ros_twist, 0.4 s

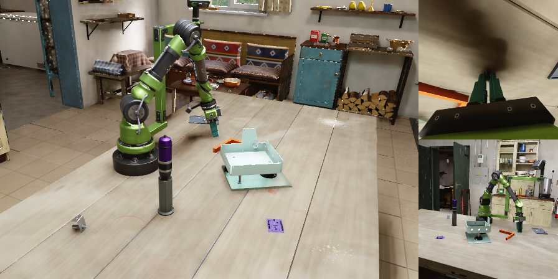R 147 380 775, 22 14 -97, -51 86 1, 12. Camera 668 -895 1361, -36 84 -41, 91 41 4

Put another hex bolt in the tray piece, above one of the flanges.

twist: {linear: {x: 0.000, y: -0.004, z: 0.026}, angular: {x: -0.28, y: 0.47, z: 0.00}}
gripper: {position: 0.018}
